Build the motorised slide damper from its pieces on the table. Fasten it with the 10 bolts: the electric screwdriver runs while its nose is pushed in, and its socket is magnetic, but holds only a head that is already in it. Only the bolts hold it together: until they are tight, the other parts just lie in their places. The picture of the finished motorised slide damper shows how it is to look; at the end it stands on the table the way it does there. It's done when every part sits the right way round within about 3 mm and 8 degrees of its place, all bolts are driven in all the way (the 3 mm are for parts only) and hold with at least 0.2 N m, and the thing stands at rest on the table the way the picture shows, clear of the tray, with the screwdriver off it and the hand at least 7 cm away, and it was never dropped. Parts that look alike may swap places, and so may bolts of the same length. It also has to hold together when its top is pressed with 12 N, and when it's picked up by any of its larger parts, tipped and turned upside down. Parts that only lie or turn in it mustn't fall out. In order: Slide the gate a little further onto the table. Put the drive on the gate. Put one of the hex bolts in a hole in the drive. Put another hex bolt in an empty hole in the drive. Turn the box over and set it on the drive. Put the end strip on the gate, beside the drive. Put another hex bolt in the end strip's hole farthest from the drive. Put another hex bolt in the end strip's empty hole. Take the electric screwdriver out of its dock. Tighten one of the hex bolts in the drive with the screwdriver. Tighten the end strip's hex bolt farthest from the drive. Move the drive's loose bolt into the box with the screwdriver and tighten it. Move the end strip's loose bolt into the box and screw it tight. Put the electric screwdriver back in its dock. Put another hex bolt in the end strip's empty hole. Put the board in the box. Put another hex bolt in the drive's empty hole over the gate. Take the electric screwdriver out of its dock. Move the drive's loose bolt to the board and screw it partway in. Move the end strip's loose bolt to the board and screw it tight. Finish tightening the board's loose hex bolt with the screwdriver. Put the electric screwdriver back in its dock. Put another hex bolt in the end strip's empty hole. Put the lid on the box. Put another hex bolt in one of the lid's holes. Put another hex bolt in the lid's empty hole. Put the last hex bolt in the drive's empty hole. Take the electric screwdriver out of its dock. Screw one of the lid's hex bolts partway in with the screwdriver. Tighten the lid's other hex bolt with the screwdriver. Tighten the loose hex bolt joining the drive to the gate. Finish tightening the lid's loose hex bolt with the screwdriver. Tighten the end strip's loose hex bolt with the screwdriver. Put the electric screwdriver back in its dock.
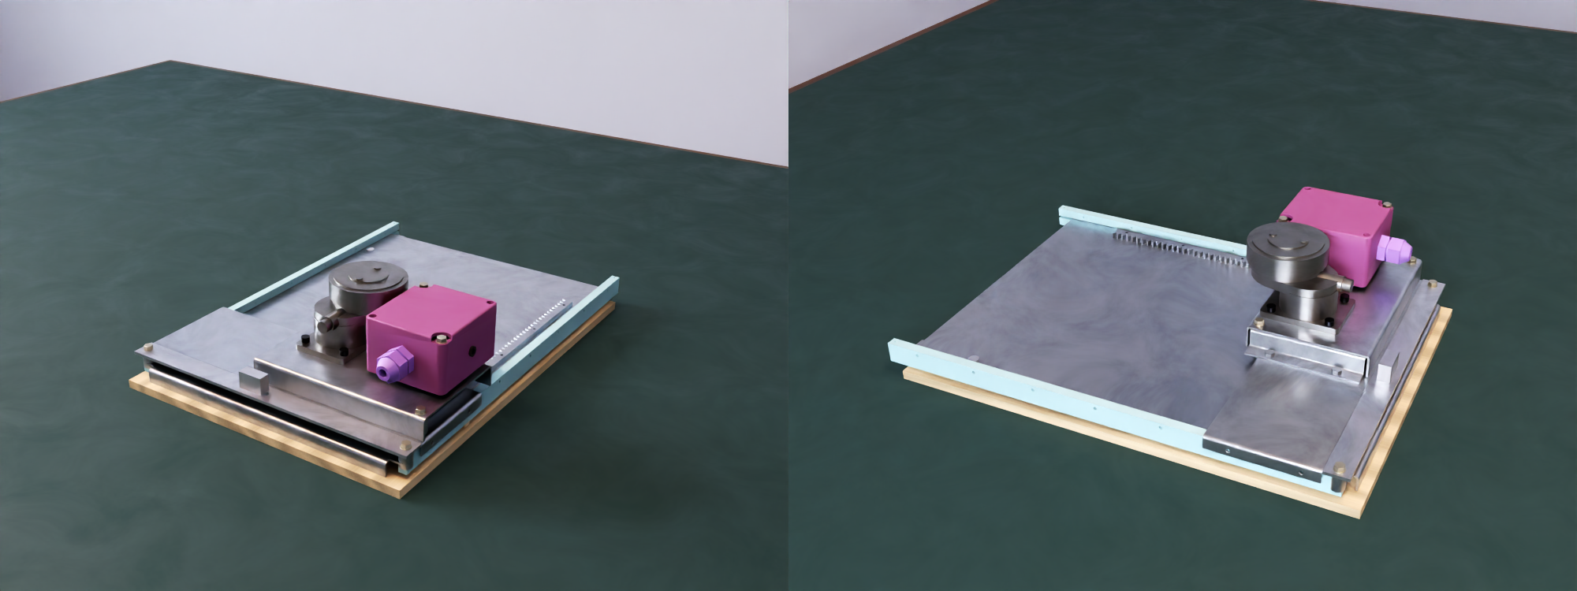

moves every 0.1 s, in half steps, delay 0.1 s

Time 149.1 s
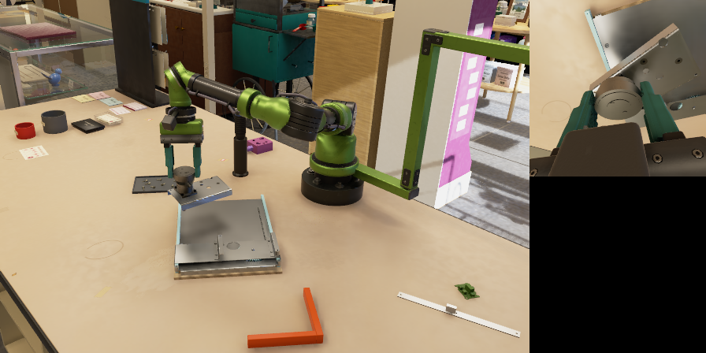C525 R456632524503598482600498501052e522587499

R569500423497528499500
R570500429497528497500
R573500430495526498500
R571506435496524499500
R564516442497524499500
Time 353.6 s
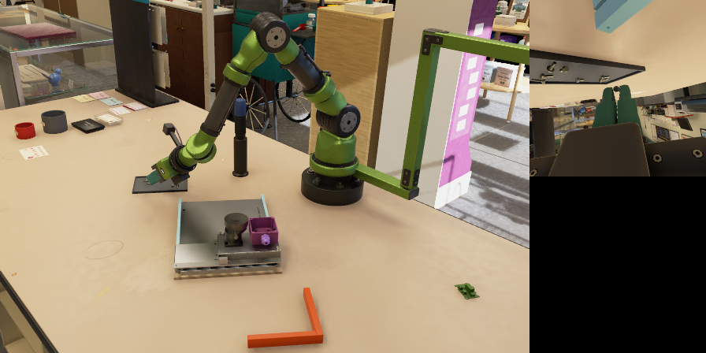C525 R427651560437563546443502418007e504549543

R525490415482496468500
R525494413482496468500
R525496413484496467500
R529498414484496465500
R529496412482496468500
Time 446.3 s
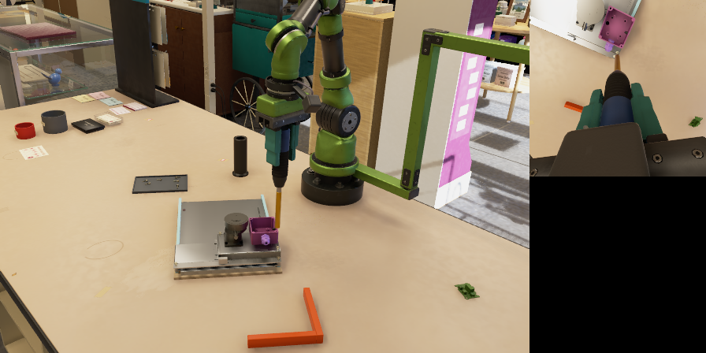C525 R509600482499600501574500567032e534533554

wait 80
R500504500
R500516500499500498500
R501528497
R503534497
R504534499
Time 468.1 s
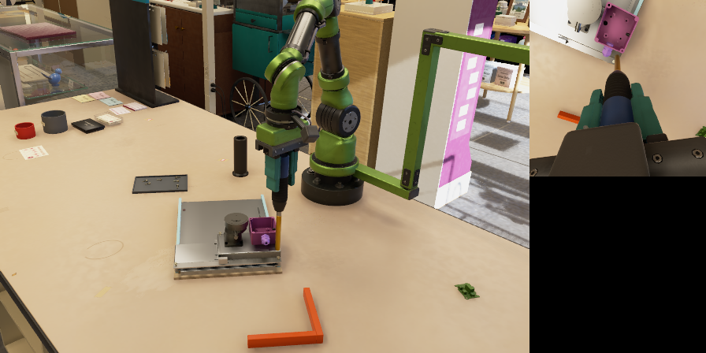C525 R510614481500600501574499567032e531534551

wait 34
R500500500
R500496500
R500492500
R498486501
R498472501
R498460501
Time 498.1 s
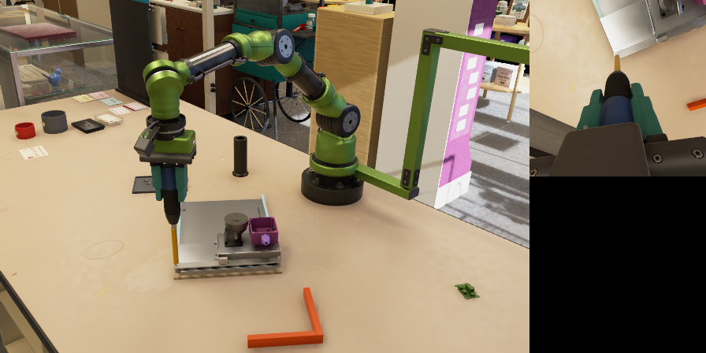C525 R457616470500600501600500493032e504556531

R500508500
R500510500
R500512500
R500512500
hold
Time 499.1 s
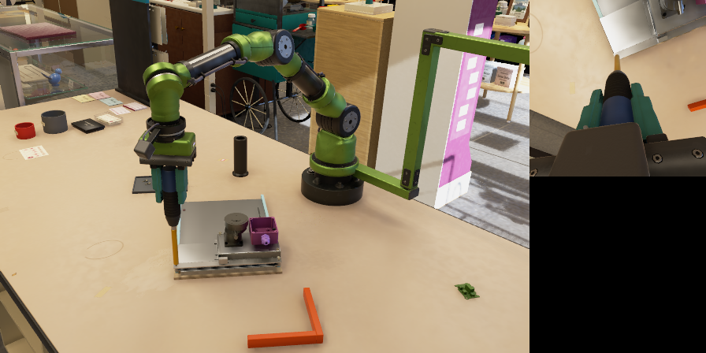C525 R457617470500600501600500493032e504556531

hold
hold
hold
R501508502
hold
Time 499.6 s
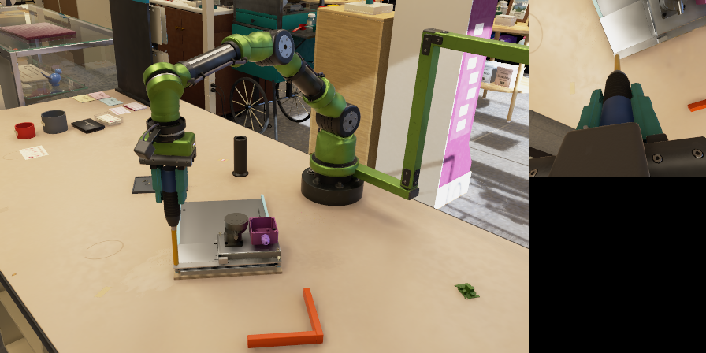C525 R457617470500600501600500493032e504556531

hold
R500508500
hold
hold
R500510500
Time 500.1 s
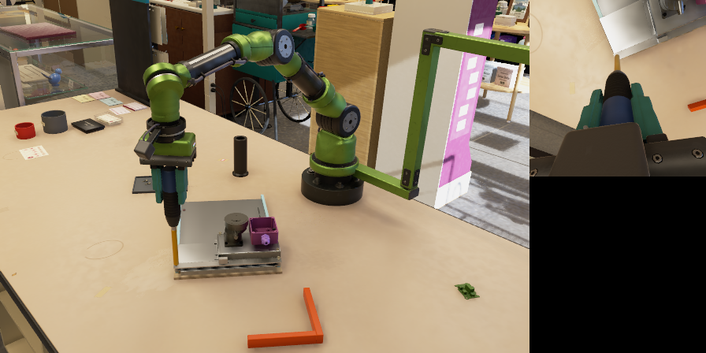C525 R457617470500600501600500493032e504556531

hold
hold
hold
R501508502
hold
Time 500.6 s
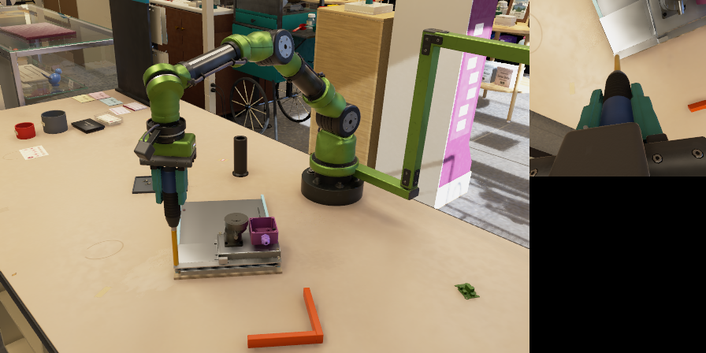C525 R457617470500600501600500493032e504556531

hold
R500510500
hold
hold
hold
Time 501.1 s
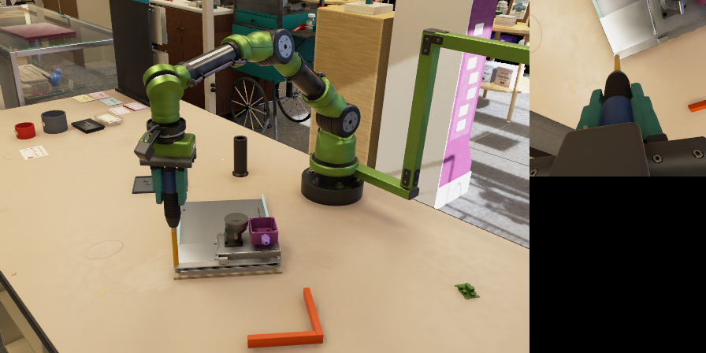C525 R457618470500600501600500493032e504556531

hold
hold
hold
hold
hold
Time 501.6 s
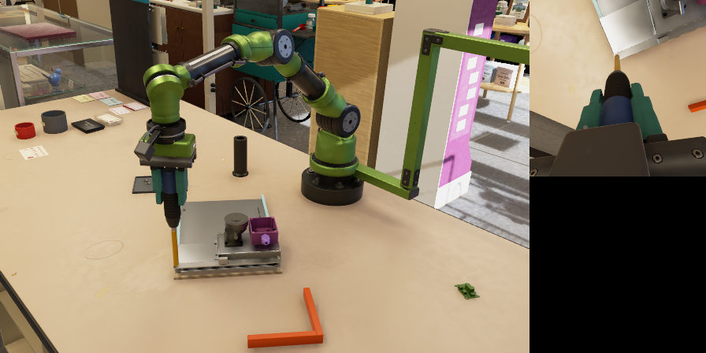C525 R457618470500600501600500493032e504556531

R498510501
hold
R500508500
hold
hold
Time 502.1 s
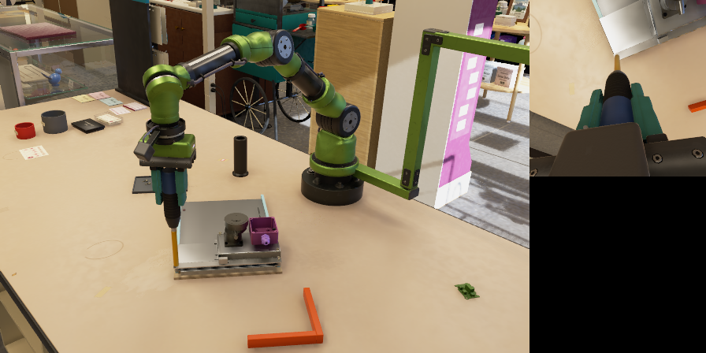C525 R457618470500600501600500493032e504556531

R501510502
hold
hold
R500508500
hold
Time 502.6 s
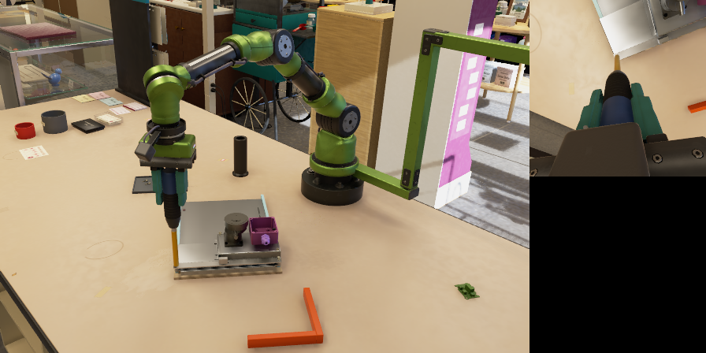C525 R457618470500600501600500494032e504556531

hold
hold
hold
hold
hold
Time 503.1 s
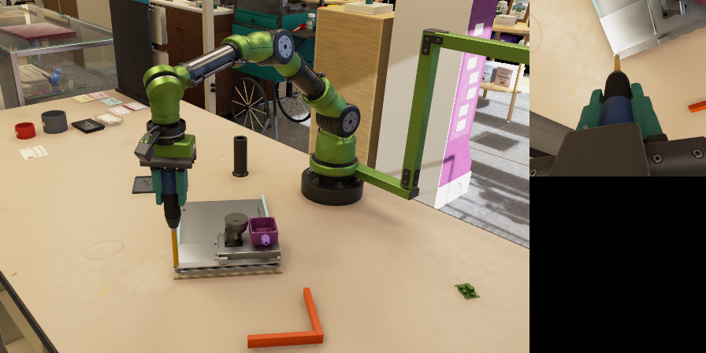C525 R457618470500600501600500493032e504556531

hold
hold
hold
hold
hold
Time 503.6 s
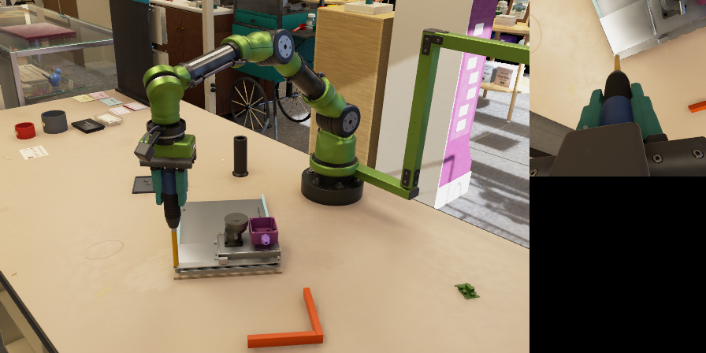C525 R457618470500600501600500493032e504556531

hold
hold
hold
hold
hold
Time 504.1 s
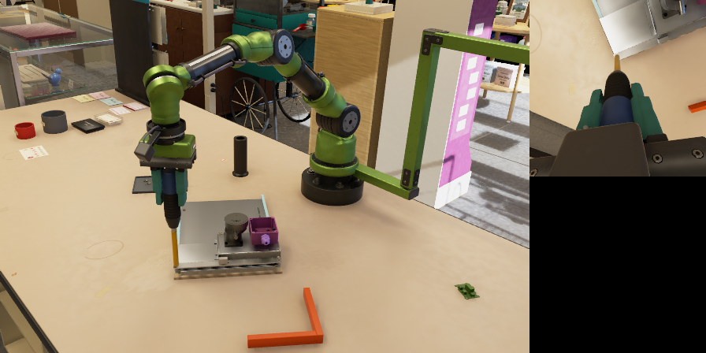C525 R457618470500600501600500493032e504556531

hold
hold
hold
hold
hold
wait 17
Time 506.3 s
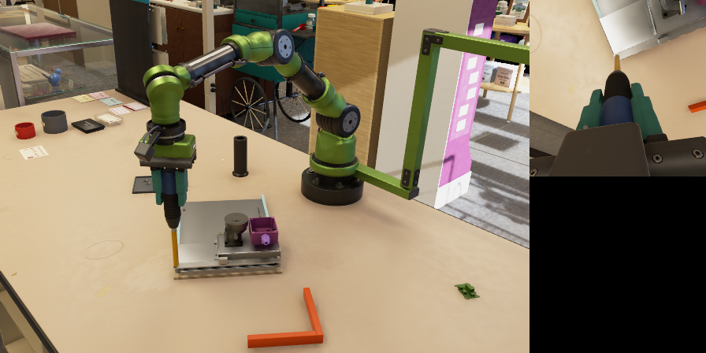C525 R457618470500600501600500493032e504556531

hold
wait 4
R500504500
R498498501
R499494503
R499486503
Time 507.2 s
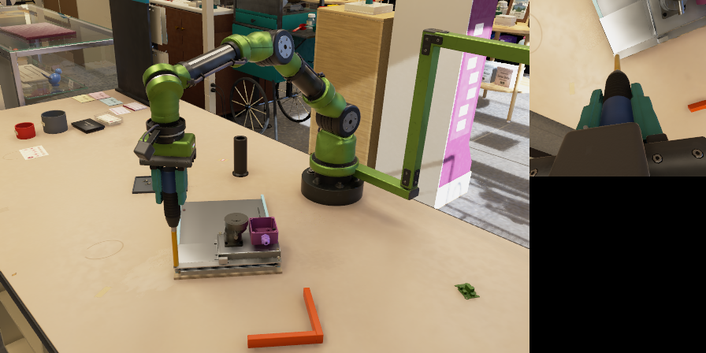C525 R457617470500600501600500493032e504556531

R499466503
R500450500
R499448498
R499454498
R500472500
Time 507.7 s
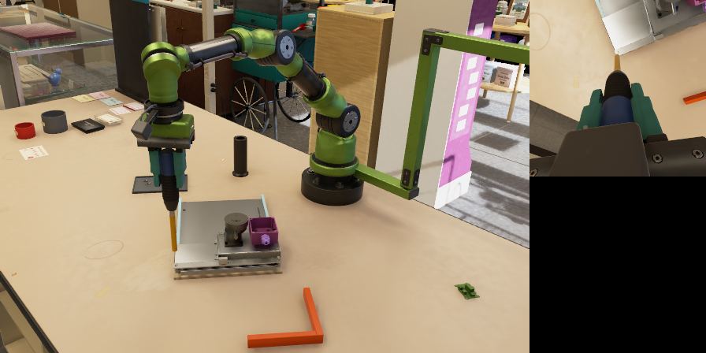C525 R457607470500600501600500493032e505556530

hold
R500498500
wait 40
R503496501500498500500
R506488506500492500500
R514480516500482500500e505476526
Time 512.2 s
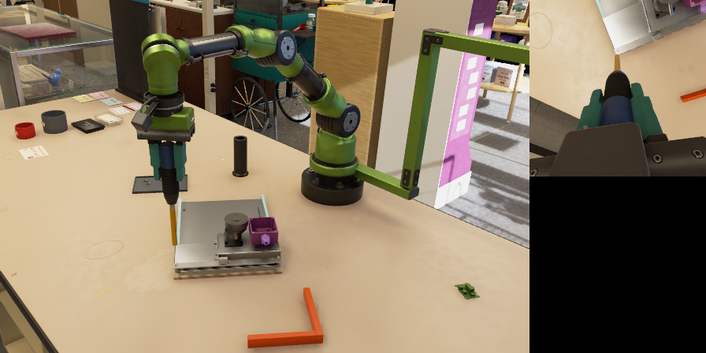C525 R457605470500600501600500494032e505556529

R529476534500466500500
R548474551499452498500
R561476566497438499500
R566482572499432498500
R563488571500436500500
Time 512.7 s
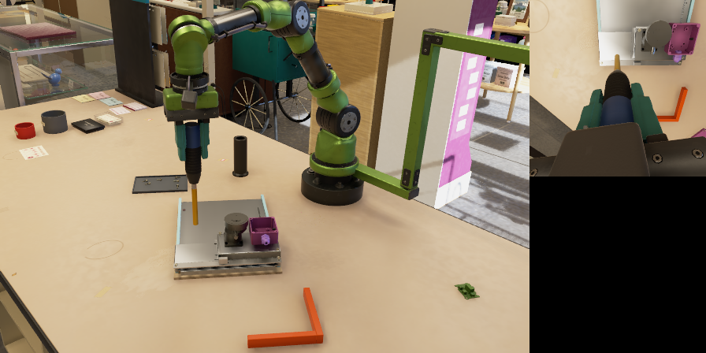C525 R468599483500600500593500537032e513543544

R552498558500446500500
R533512535501466497500
R518518515501484497500
R506510504500494500500
hold
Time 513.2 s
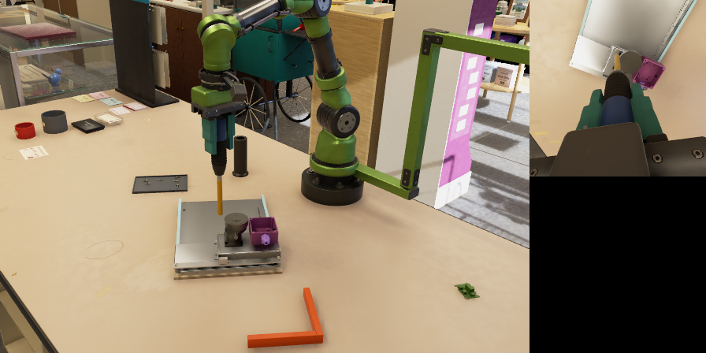C525 R478601494500600500574500567032e525535556

R500498500
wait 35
R500506500500510500500
R498512501500522500500
R498514501500528500500
R500512500500530500500
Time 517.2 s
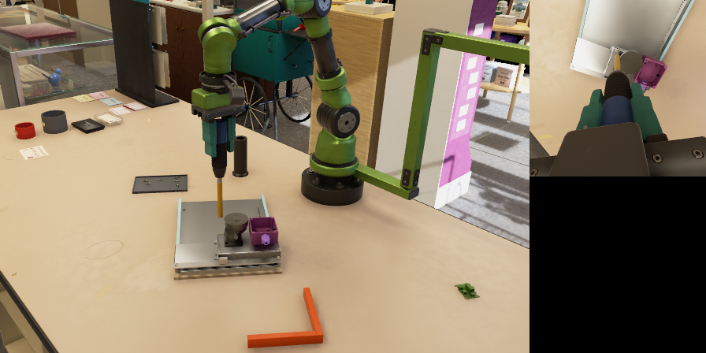C525 R478602494500600500580500560032e525535555

R500510500500530500500
R500508500500530500500
R500512500500530500500
R497518499500526500500
R497520499500516500500
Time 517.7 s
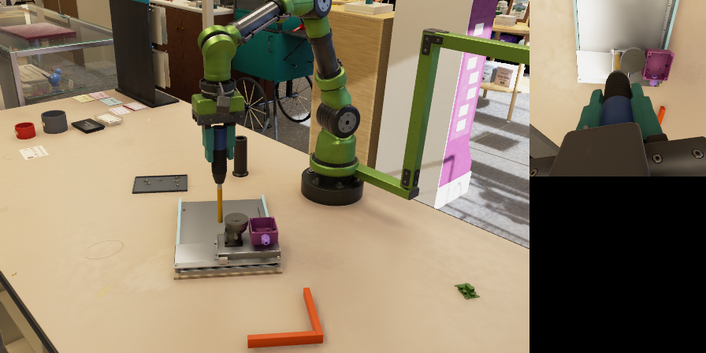C525 R478606494500600500594500535032e525535555

R500520500
R500516500
R500510500
hold
hold
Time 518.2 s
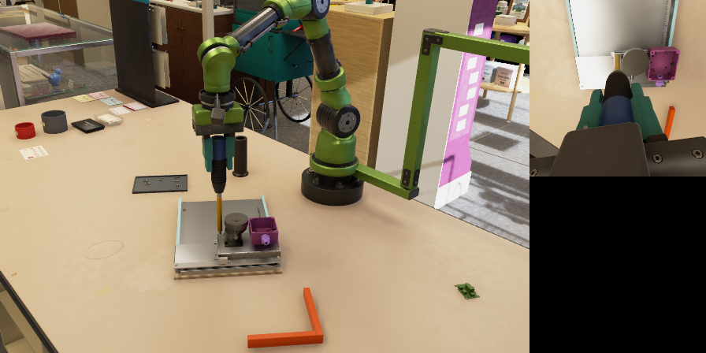C525 R478611494500600500596500528032e524535554

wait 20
R499500503
R497502503497500499500
hold
hold
hold
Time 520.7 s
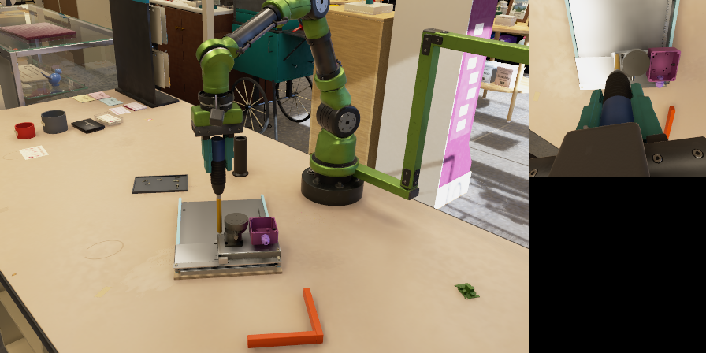C525 R477612495501600499596500528032e524535554

hold
hold
hold
hold
hold
hold
hold
hold
R500498500499500498500
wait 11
R498502501
R498506501
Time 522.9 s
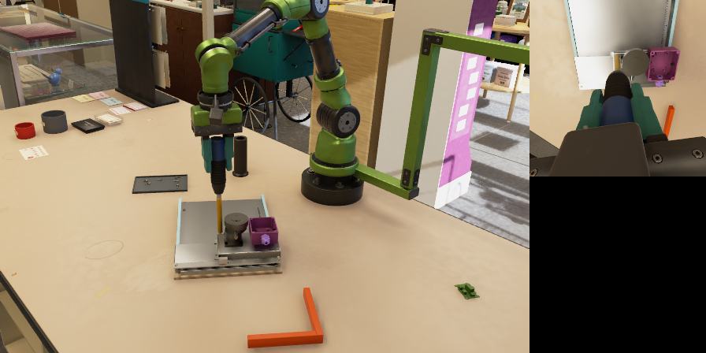C525 R477612494501600499596499528032e524535554

R500506500
hold
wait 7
R500498500
R500492500
R500482500
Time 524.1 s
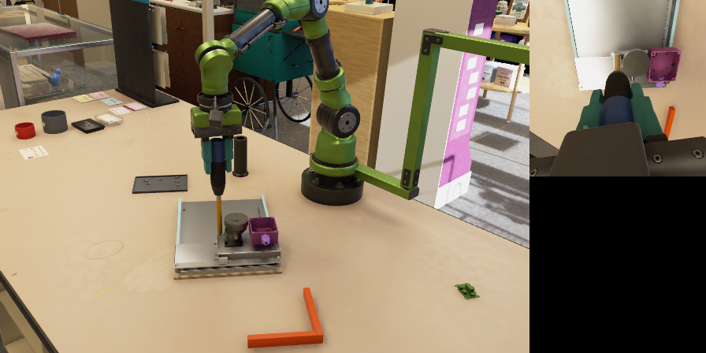C525 R477612494501600499596499528032e524535554

R499472498
R499466498
R498458501
R499460503
R500476500
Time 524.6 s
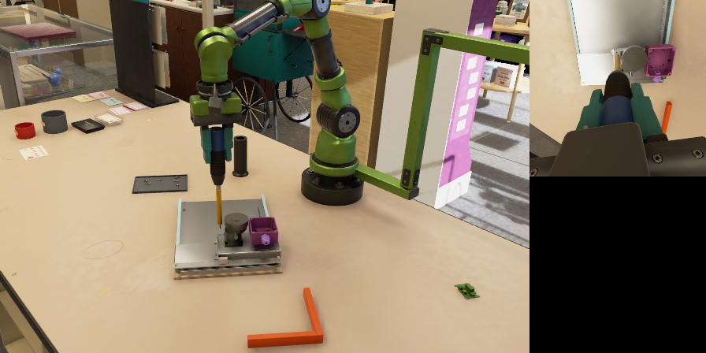C525 R477605494501600499596499528032e525535555

hold
hold
hold
hold
hold
hold
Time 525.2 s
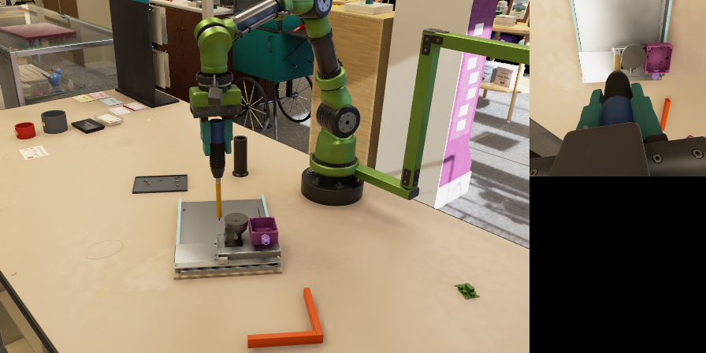C525 R477602494501600499596499528032e525535555

hold
hold
hold
hold
hold
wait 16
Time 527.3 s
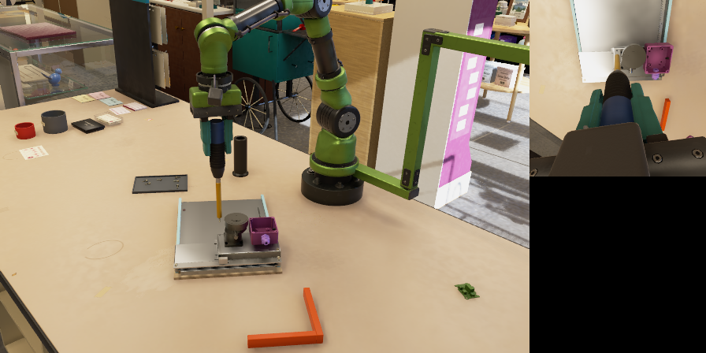C525 R477602494501600499596499528032e525535555

hold
hold
hold
hold
hold
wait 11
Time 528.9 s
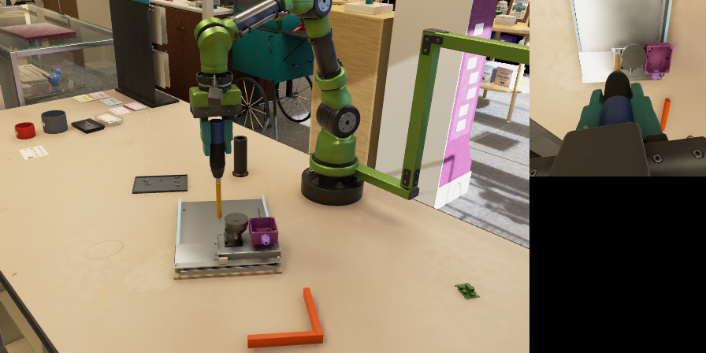C525 R477602494501600499596499528032e525535555

hold
hold
hold
hold
hold
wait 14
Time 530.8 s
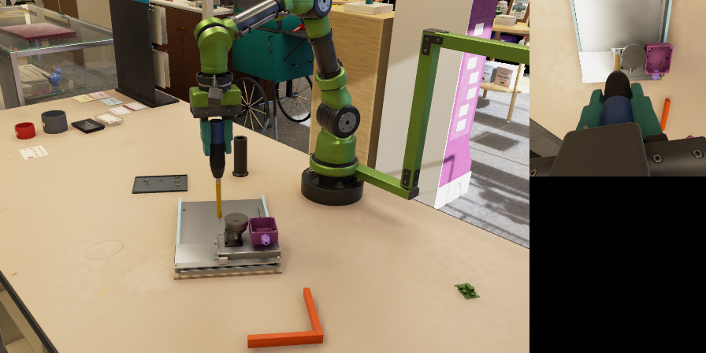C525 R477602494501600499596499528032e525535555

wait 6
R500496500
R500486500500498500500
R504476501500496500500
R516464499500494500500
R534458499501492502500
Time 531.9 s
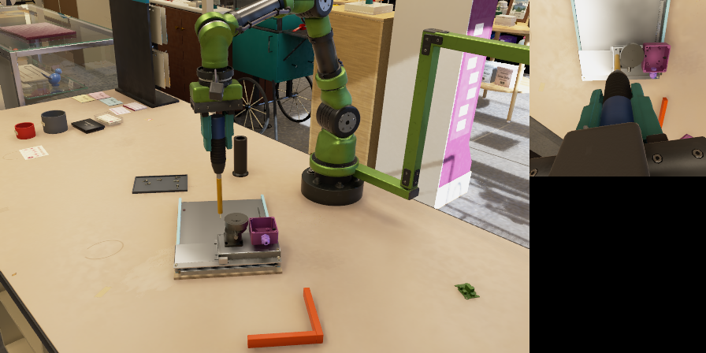C525 R478599495502600499595499530032e526534555

R559462500501486502500
R577482503503482501500
R573520504503482501500
R556552504500486500500
R529564503500492500500
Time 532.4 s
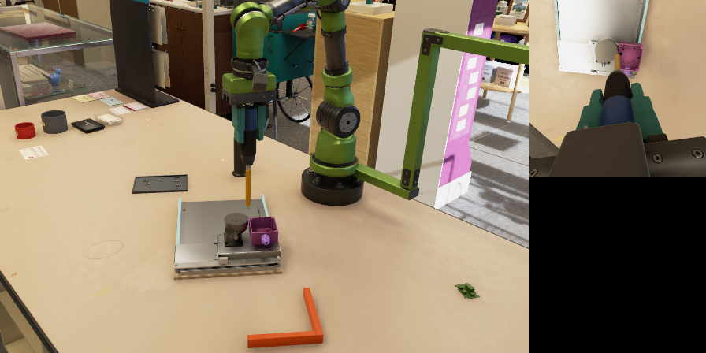C525 R495597495500600500590500543032e537531559

R507558502
R500540500
R500520500
hold
hold
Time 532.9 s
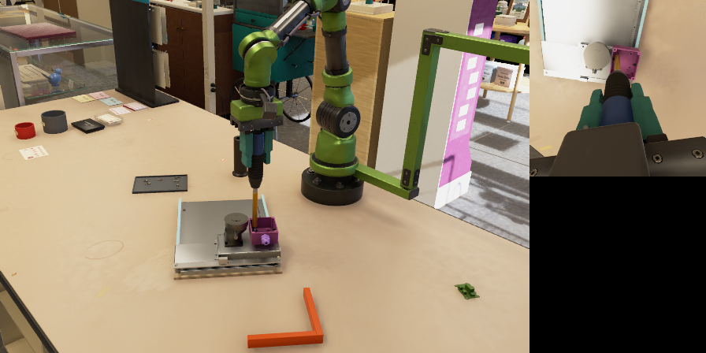C525 R497608495500600500589500545032e537531559

hold
hold
hold
hold
hold
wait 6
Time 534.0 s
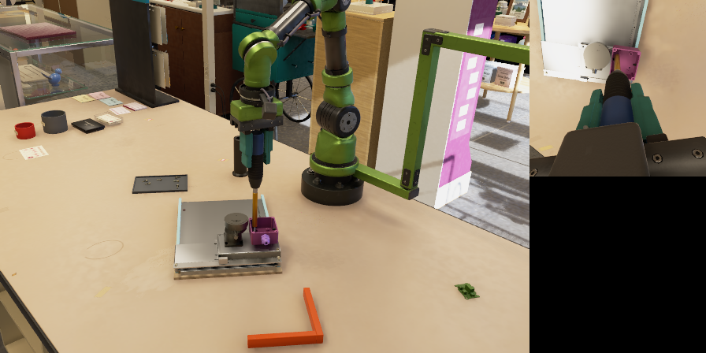C525 R497608496500600500589500545032e537531559

hold
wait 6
R500500500
R502504499502500499500
hold
hold
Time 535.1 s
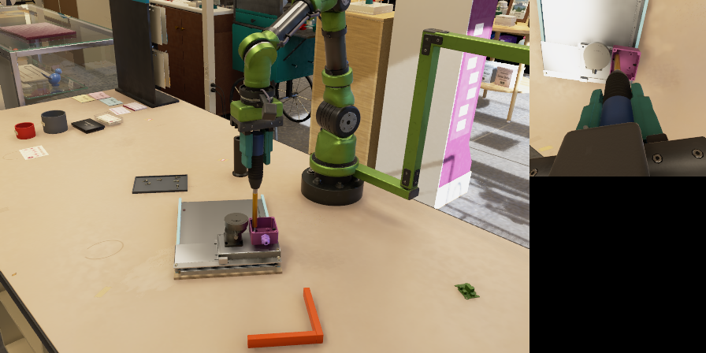C525 R497609495500600500589500545032e537531559

hold
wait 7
R500500500
R500504500
R500506500
hold
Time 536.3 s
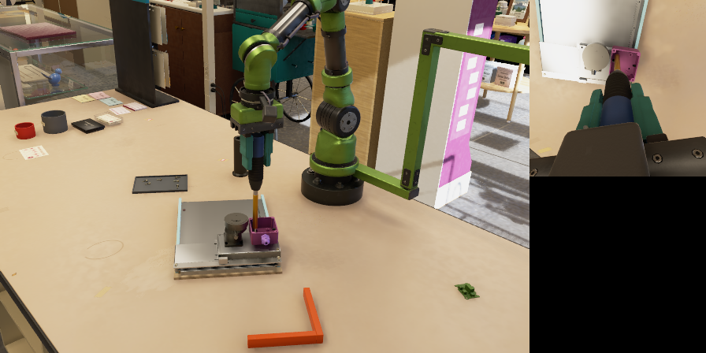C525 R497610495500600501589500545032e537531559

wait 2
R501500502
R500502500
R500502500
R500502500
R500502500
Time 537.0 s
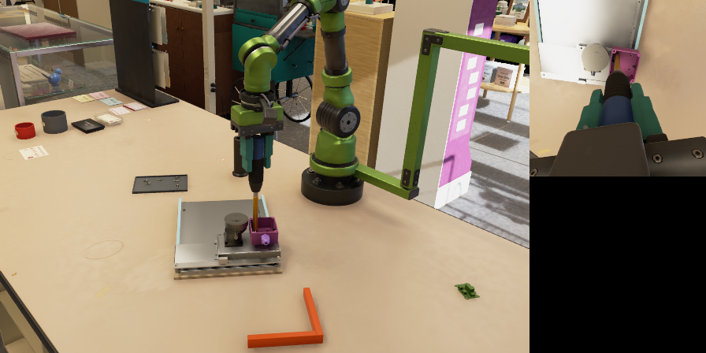C525 R497611496500600501589500545032e536531559

R500502500
R500504500
R500498500
hold
hold
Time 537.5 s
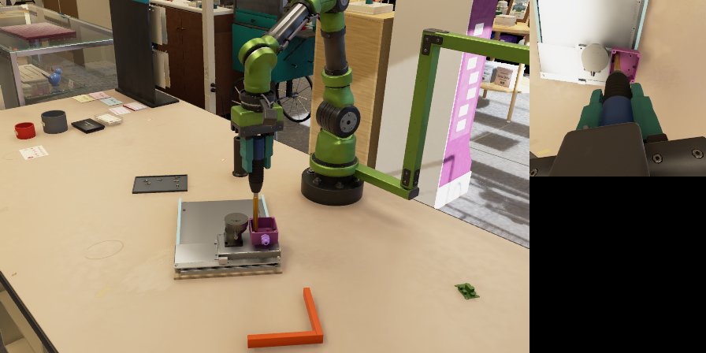C525 R497611496500600501589500545032e536531559

hold
hold
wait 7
R500502500
R500506500
R500508500
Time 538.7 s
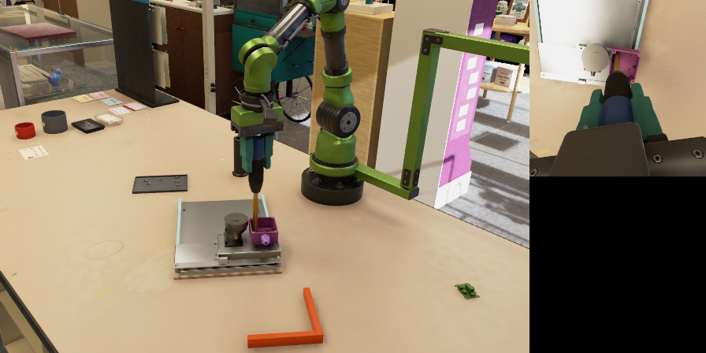C525 R497611495500600501589500545032e536531559

R500510500
hold
hold
R501506502
hold
